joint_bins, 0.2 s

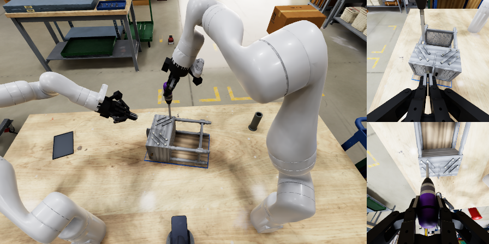R joints 65 26 55 82 -43 75 -111, 483 15 340, 10 38 -92, -97 26 0, 33. L joints -57 66 -82 108 19 45 70, 469 186 206, 0 -79 -62, -100 0 0, 2. Camera -84 -5 821, 63 -4 -77, -7 -100 0

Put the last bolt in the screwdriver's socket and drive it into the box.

128 128 128 128 128 128 128 65 128 128 128 128 128 128 128 0
